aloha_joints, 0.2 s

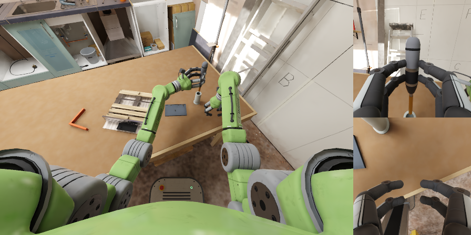R joints 3 -17 94 32 51 -135 139, 510 -224 850, 2 0 -100, -4 -100 0, 30, tips 18 -23 131, 18 23 131, -18 23 131, -18 -23 131. L joints -15 5 45 53 96 -53 30, 664 -140 1008, 50 -86 6, -87 -50 2, 20, tips 18 19 145, 18 -18 145, -18 -19 145, -18 19 146. Torso joints 624. Base. Head 0 58. Camera 103 -1 1456, 53 0 -85, 0 -100 0
[-0.258, 0.089, 0.777, 0.930, 1.675, -0.921, 0.515, 0.16, 0.018, 0.019, 0.145, 0.018, -0.018, 0.145, -0.018, -0.019, 0.145, -0.018, 0.019, 0.146, 0.059, -0.304, 1.634, 0.550, 0.883, -2.363, 2.434, 0.24, 0.018, -0.023, 0.131, 0.018, 0.023, 0.131, -0.018, 0.023, 0.131, -0.018, -0.023, 0.131, 0.624, 0.000, 0.000, 0.000, 0.000, 1.011]

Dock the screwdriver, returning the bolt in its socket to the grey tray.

[-0.259, 0.088, 0.776, 0.931, 1.677, -0.920, 0.511, 0.04, 0.019, -0.009, 0.130, 0.018, 0.023, 0.121, -0.018, 0.025, 0.115, -0.018, -0.023, 0.120, 0.059, -0.305, 1.635, 0.551, 0.883, -2.363, 2.434, 0.24, 0.018, -0.022, 0.131, 0.018, 0.023, 0.130, -0.018, 0.023, 0.131, -0.018, -0.023, 0.130, 0.624, 0.000, 0.000, 0.000, 0.000, 1.011]
